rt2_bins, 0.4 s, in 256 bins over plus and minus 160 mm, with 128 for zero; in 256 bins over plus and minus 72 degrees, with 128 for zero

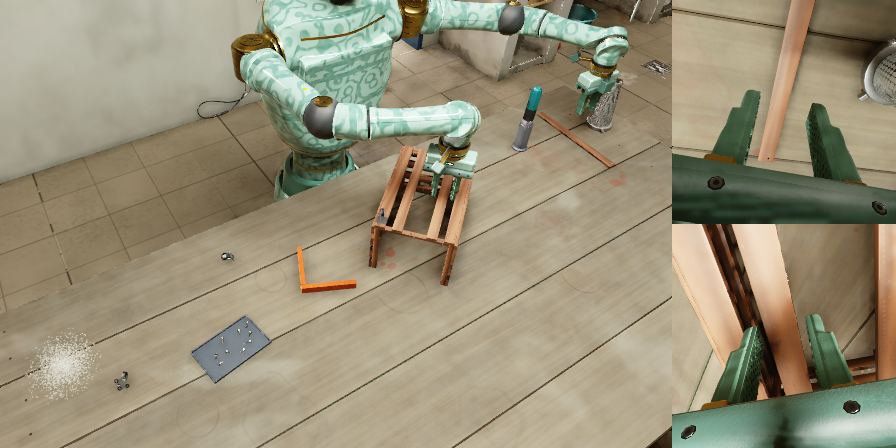R 585 9 157, 0 -1 -100, -77 -64 0, 35. L 489 647 118, 0 0 -100, 8 100 0, 38. Base. Camera 1259 -725 1038, -59 37 -72, 53 85 1

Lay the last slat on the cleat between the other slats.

0 128 128 132 128 128 128 168 127 131 96 128 128 129 168 128 128 128
